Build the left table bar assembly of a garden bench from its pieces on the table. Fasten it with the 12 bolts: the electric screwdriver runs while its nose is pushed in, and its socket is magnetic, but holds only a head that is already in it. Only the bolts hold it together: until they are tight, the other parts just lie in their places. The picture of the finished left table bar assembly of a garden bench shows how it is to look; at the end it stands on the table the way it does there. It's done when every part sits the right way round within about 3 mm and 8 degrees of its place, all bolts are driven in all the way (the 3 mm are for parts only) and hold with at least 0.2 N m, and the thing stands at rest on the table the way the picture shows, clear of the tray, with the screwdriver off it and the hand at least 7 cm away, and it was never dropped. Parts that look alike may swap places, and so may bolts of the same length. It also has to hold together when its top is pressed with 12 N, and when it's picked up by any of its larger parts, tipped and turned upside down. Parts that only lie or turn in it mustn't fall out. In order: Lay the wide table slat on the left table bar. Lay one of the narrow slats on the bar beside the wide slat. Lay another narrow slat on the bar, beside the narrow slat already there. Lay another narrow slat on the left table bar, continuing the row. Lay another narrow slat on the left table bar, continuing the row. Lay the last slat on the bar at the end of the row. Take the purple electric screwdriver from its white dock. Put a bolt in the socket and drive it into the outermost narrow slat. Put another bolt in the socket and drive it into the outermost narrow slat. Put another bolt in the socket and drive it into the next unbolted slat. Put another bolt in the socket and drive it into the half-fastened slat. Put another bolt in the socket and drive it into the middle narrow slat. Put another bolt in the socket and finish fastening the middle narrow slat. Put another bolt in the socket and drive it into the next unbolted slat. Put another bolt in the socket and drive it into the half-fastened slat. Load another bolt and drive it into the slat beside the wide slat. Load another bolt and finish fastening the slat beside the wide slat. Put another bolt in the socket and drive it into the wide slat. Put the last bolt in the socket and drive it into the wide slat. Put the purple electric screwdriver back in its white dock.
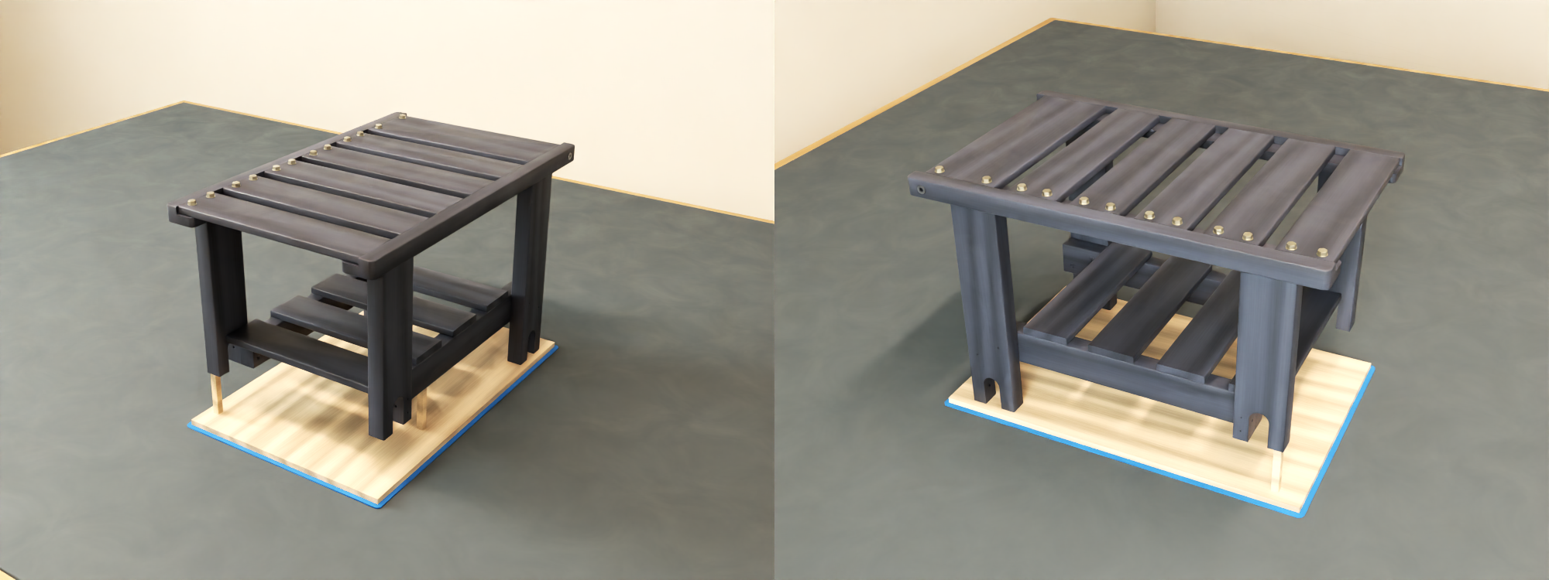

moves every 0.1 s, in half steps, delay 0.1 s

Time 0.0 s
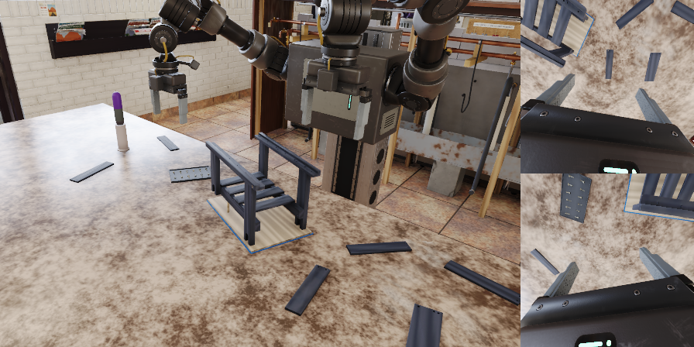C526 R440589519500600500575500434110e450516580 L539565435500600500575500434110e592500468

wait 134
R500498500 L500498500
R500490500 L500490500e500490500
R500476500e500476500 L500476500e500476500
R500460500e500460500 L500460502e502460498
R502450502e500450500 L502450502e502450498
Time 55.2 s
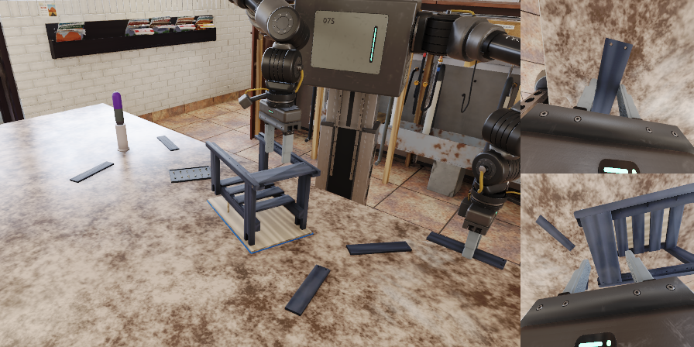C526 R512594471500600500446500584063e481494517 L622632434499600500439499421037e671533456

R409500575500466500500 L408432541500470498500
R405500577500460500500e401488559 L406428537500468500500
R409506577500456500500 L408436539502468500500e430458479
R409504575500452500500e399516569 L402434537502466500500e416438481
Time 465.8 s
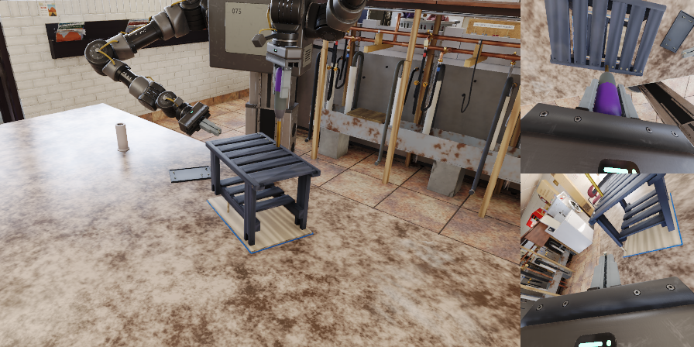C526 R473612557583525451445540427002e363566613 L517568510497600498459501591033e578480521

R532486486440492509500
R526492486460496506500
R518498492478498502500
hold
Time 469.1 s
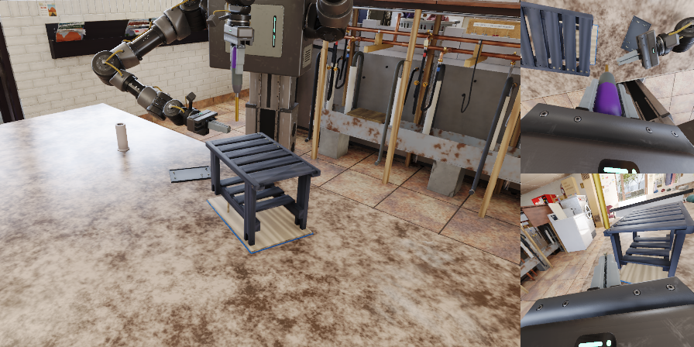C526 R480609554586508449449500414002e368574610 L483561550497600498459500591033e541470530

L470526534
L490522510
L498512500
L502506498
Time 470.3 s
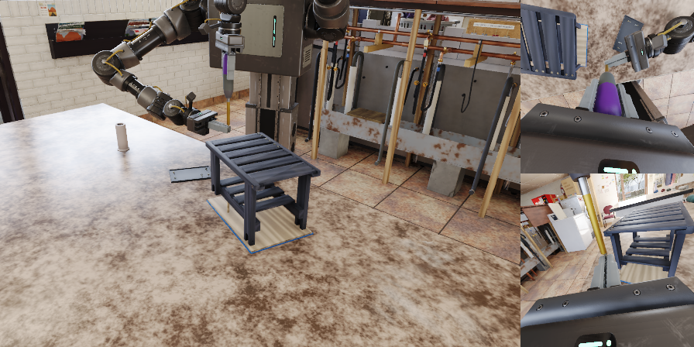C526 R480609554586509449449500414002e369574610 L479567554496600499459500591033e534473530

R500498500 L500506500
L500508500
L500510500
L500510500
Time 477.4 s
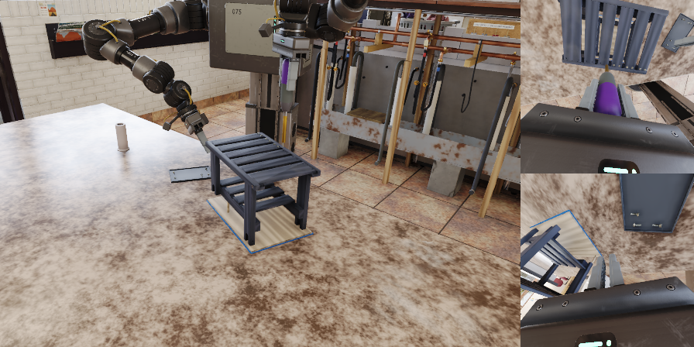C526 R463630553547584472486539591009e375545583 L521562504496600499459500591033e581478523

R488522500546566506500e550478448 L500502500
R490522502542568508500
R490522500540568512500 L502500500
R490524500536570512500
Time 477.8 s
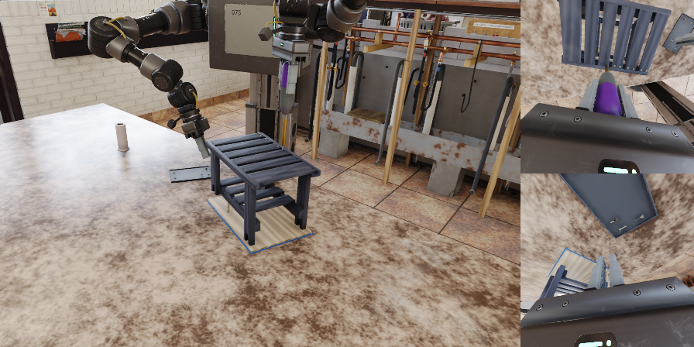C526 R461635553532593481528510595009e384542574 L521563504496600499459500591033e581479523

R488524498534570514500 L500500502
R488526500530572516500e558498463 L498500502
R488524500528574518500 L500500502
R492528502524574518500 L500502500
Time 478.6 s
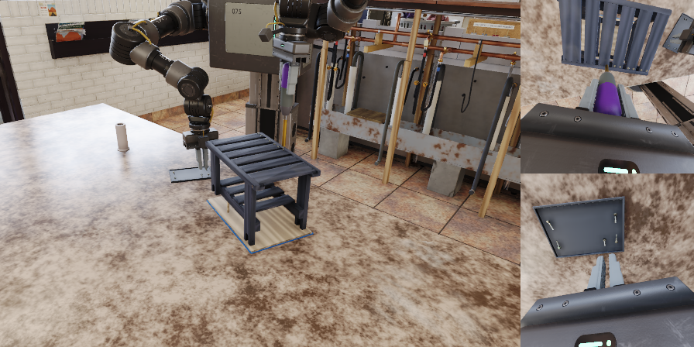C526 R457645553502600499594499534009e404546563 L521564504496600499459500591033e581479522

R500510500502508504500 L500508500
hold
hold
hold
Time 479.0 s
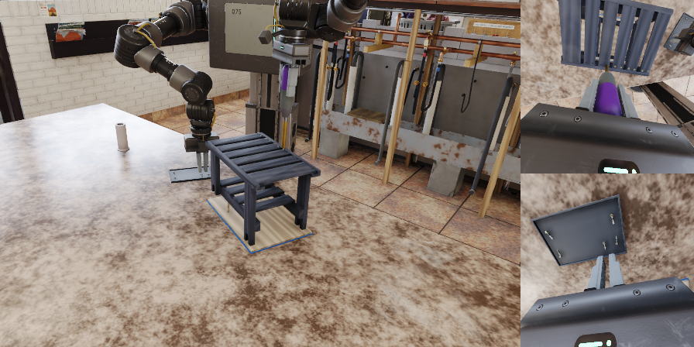C526 R457647553500600500596500529009e406546562 L521565504496600498459500591033e581480522

hold
hold
hold
hold
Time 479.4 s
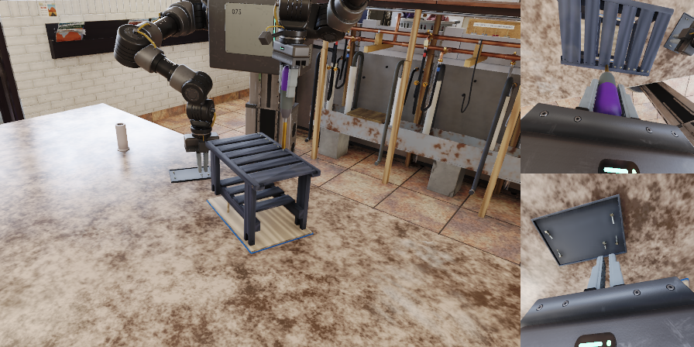C526 R457647553500600500596500529009e406546562 L521565504496600498459500591033e581480522

hold
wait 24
R498500502 L500498502
R498510506500504500500 L500502502
R496518510500508500500 L500506502
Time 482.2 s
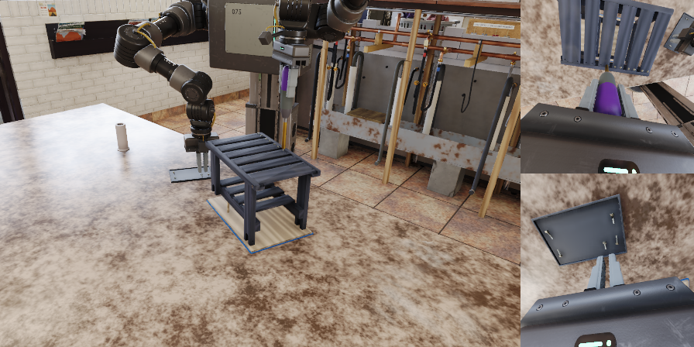C526 R457647554500600500596500528009e406547562 L521565504496600498459500591033e581480522

R496524512500510500500 L500508500
R494522510500510500500 L498512500
R496518506 L498512500
R498512502 L498512500
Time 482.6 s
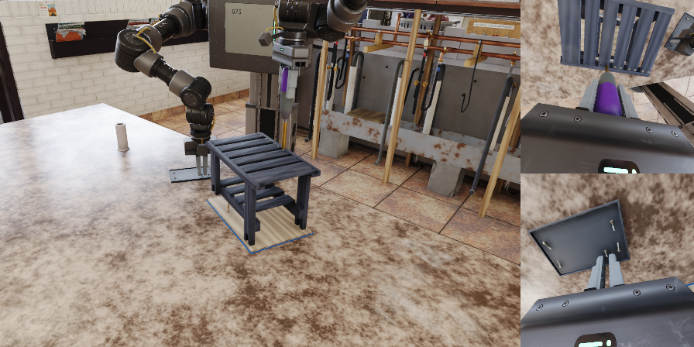C526 R456652556499600500597500522009e405551564 L521566504497600498459500591033e581480521

R500508500 L500510500
R500506500
R500506500
R500506500
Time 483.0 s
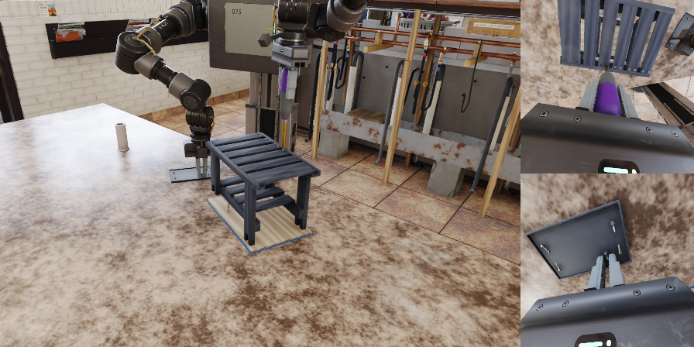C526 R456653556500600500597500522009e405552564 L521567504497600498459501591033e581480521

R500506500 L500510498
R500506498500500500491
hold
hold
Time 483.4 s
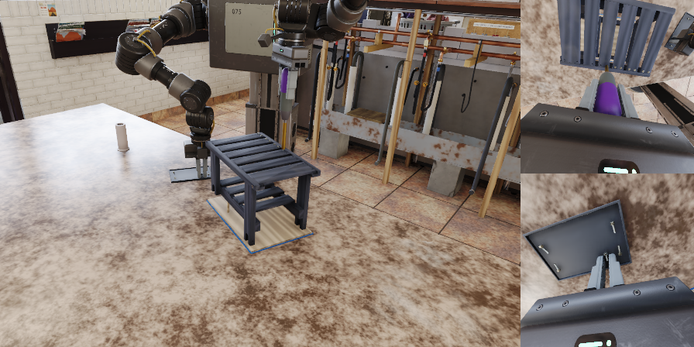C526 R456654556500600500597500522008e405552564 L521567504497600498459501591033e581480521

L500510498
hold
hold
hold
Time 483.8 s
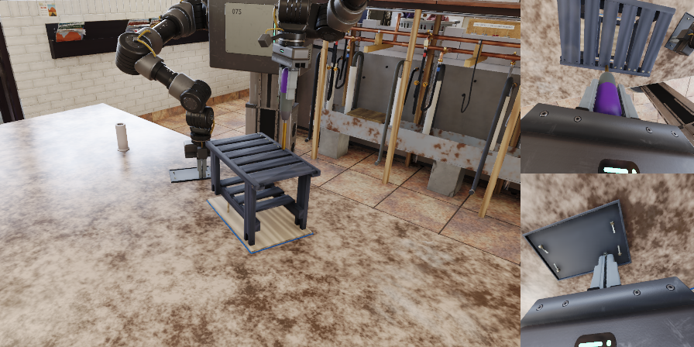C526 R456654556500600500597500522002e405552564 L521567504496600498459500591033e581481521

hold
R498502498 L498510498
R500492500500494498500
R500482498496484494500
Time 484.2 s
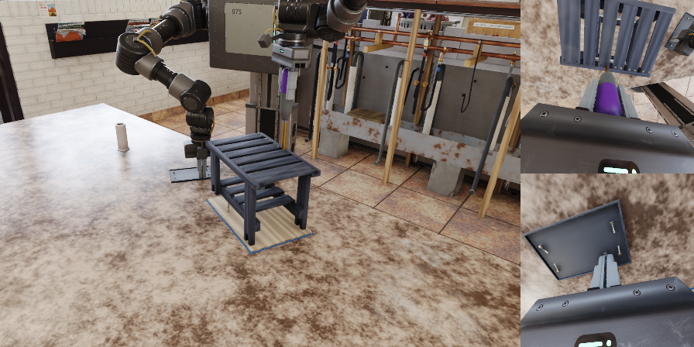C526 R456653556500600500597500524002e405552564 L521567504497600498459500591033e580481521

R504470498492462488500
R508464498486442484500e456468514 L500510500
R510464500480432482500
R510466500478428482500
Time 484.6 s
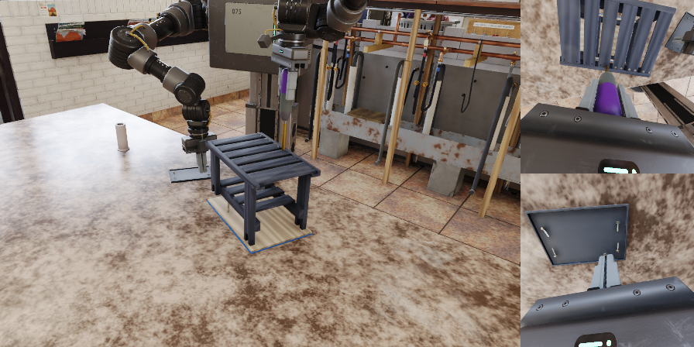C526 R458647556511599493583495555002e397547567 L521567504497600498459500591033e580480521

R510470500474426482500
R512470498472426484500e444488533 L500510500
R512472498468428486500
R512472498464428488500 L500510498
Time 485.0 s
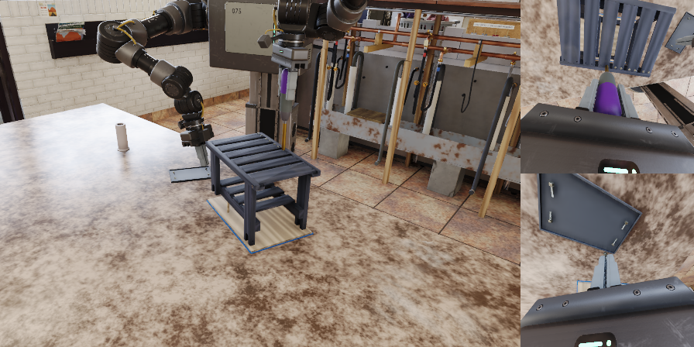C526 R460641556527595484546502589002e387544573 L521567504497600498459500591033e581480521

R514474500460430490500e448504542 L500512498
R514472500458432490500
R514474500456432492500
R512474500454434494500
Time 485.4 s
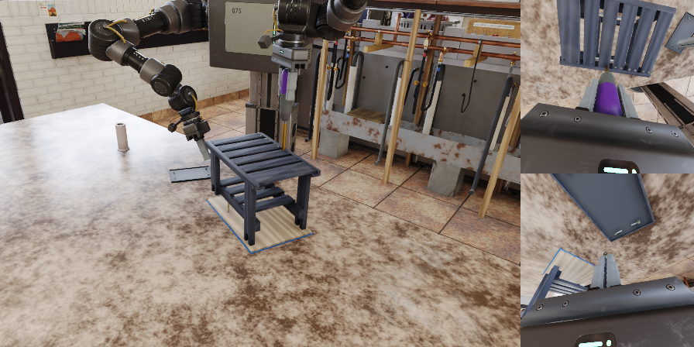C526 R462635556542587475502527596002e377546582 L521567504497600498459500591033e580481521

R514474500450438496500
R512474498446440497500e462520548
R512474498444440499500
R512474500442444499500
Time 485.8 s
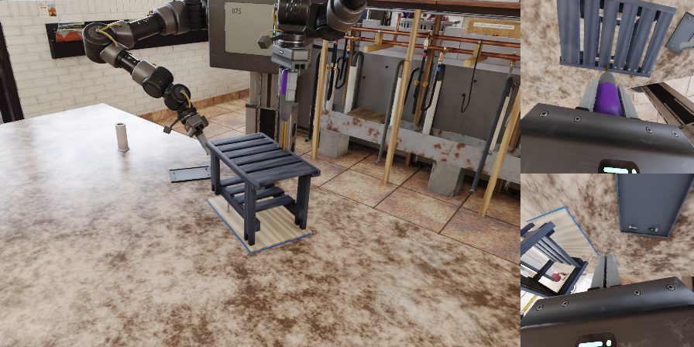C526 R465631556554577467469555578002e371549589 L521567504497600498459500591033e580481521

R512474500440446501500
R510474502438448503500 L500510500
R510472500436452503500e480522542
R512472502434454505500
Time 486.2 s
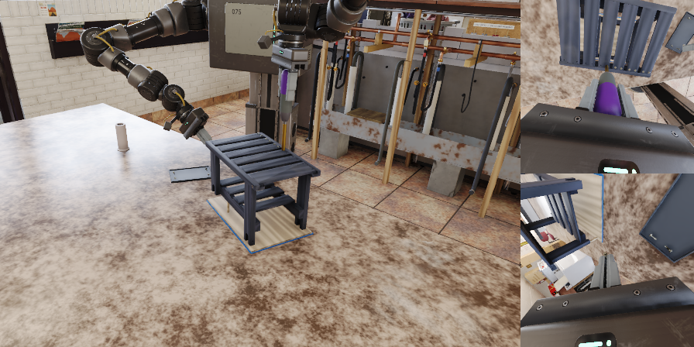C526 R467625556568562460445579528002e365555600 L521568504497600498459500591033e581481521

R514472500432458505500 L500510498
R514470500430460507500
R512470500428464507500
R514470500428466509500e498522524 L500510500
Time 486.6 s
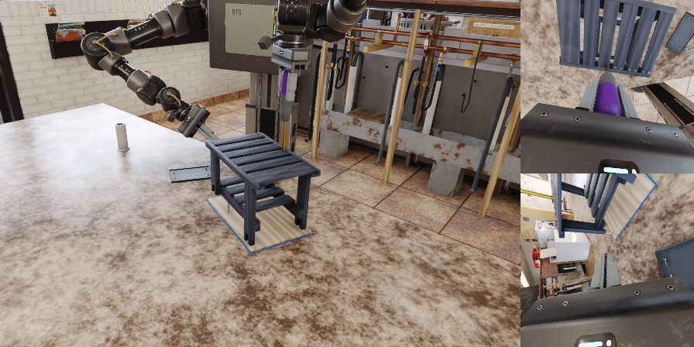C526 R470619557577545455440576474002e363560607 L521568504497600498458500591033e581481521

R516470498426470509500
R518468498424474511500
R520470496424478511500e508528510
R524470494422480511500
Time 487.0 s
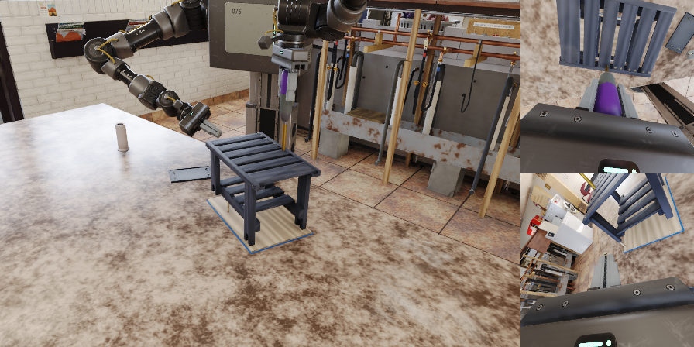C526 R473613556583527451444546431002e364564611 L521568504497600498459500591033e581481521

R528476490424484511500
R528482488432488511500
R526490488450494508500
R520496490468496506500
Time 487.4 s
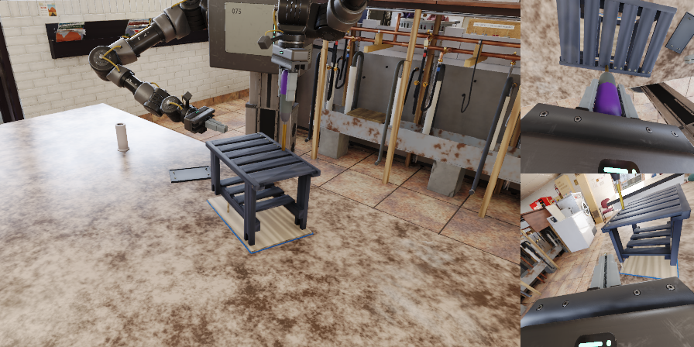C526 R479609554586511449449506414002e367571610 L521568504497600498459500591033e581481521

R512500494
hold
hold
hold
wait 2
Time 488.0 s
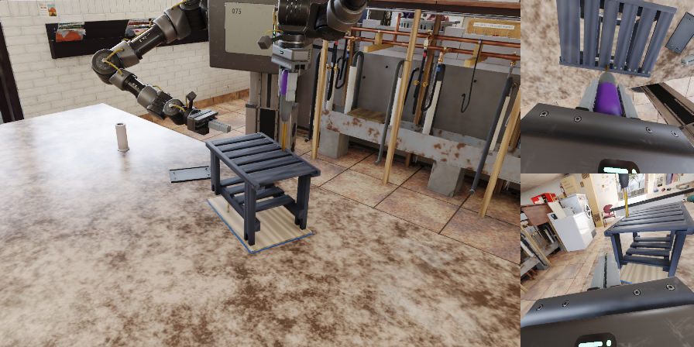C526 R480609554586509449449500414002e369572609 L521568504497600498459500591033e581481521

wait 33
L500504498
L500496498
L498484500
L498476502
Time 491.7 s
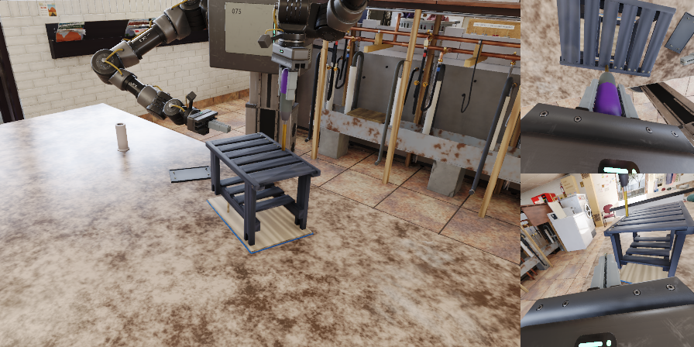C526 R480609554586509449449500414002e369572609 L521567503497600499459500591033e581480521

L494468506
L490468514
L470472534e478476512
L449476558
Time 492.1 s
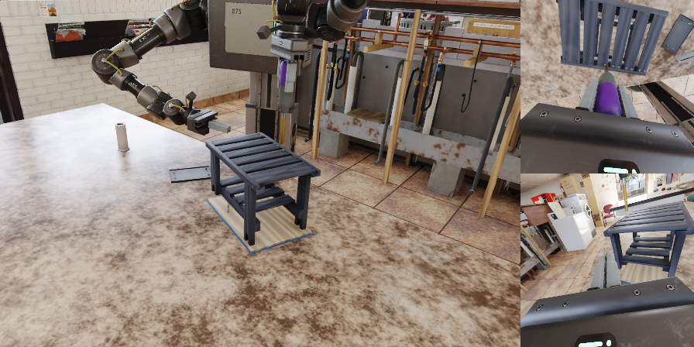C526 R480609554586509449449500414002e369572609 L518561506496600498459500591033e579477523

L433482575
L429488583
L431494585
L433500581e432484507
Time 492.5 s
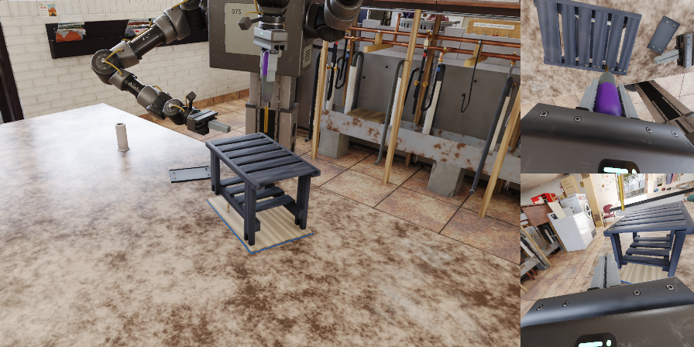C526 R480609554586509449449500414002e368572609 L505559522497600498459500591033e568473524

L431502581
L427502581
L425502583
L429502581
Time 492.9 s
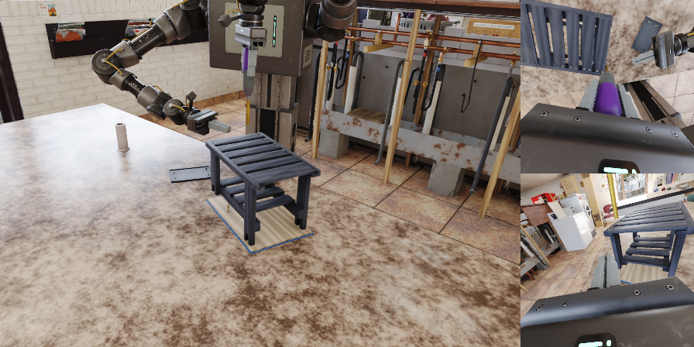C526 R480609554586509450449500414002e369572609 L491559538496600498459500591033e552471527

L433508579e414494523
L439516571
L458522552
L478524528
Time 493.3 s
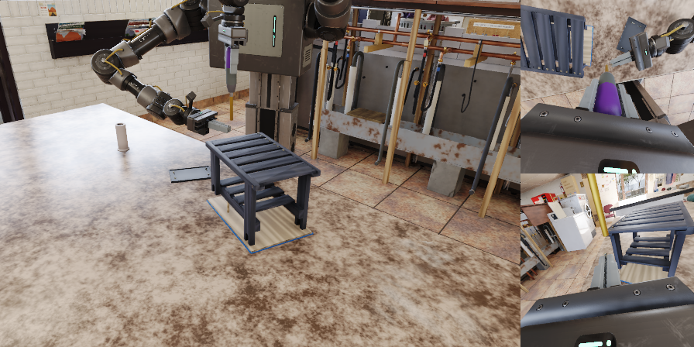C526 R480609554586509449449500414002e369572609 L480562553497600498459500591033e537471531

L494518510
L502510502
L502504500
hold
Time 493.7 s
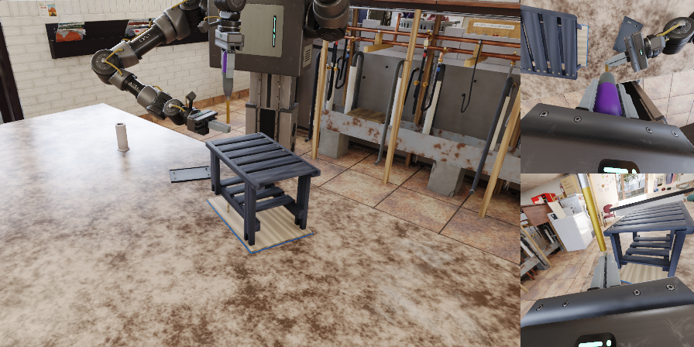C526 R480609553586509450449500414002e369572609 L479565554496600499459500591033e534473530

L500500502
L500502500
L500502500
hold
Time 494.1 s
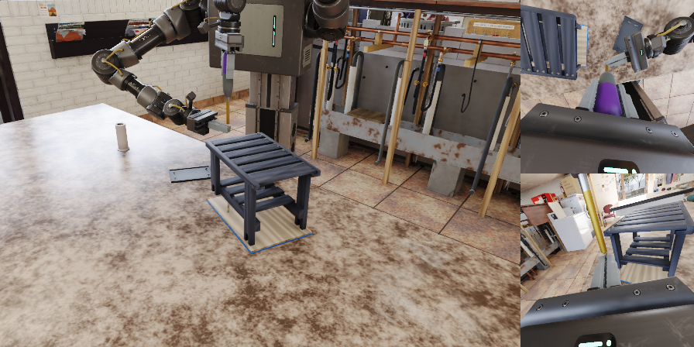C526 R480609554586509449449500414002e369572609 L479566554496600499459500591033e534473530

L502500502
L502502502
L502504502
L502506500
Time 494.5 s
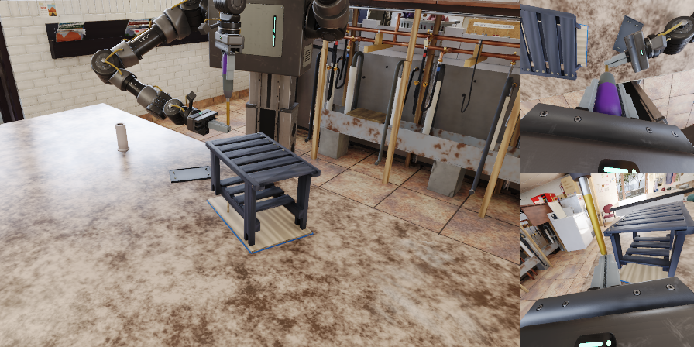C526 R480609554586509449449500414002e369572609 L479567554496600499459500591033e534474530

L502506500
R502496500498500498500 L502508500
L502510500
L502512500
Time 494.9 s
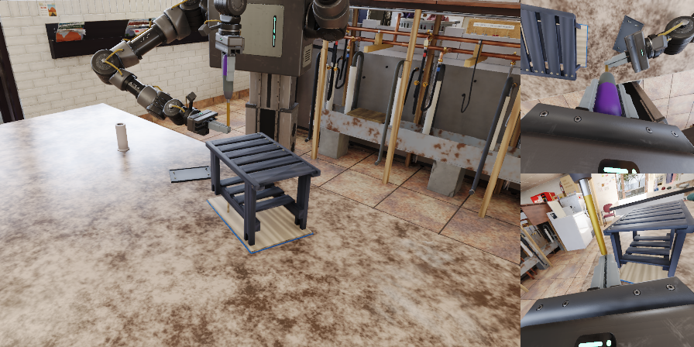C526 R480609554586510449449500414002e369572609 L479568554496600499459499591033e534474529

hold
L500508502
L500502502
L500498502
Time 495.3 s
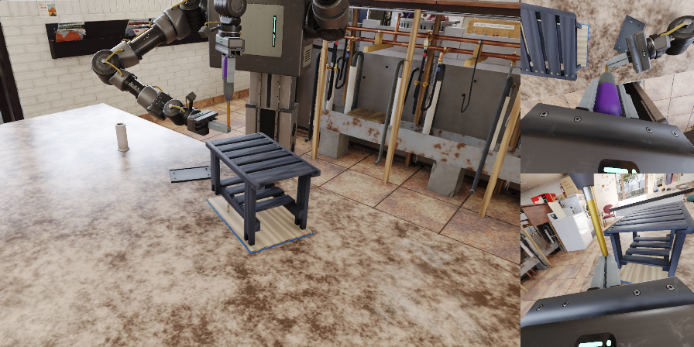C526 R480609554586509449449500414001e369573609 L479569554497600498459500591033e533475529

L500496502
L500494502
hold
hold
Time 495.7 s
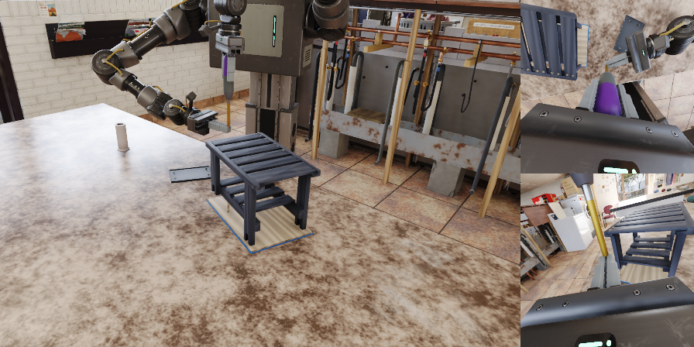C526 R480608554586508450449500414002e369573609 L479568554497600498459500591033e533474530

hold
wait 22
R500500500500500500514
R500500500500500500512
hold
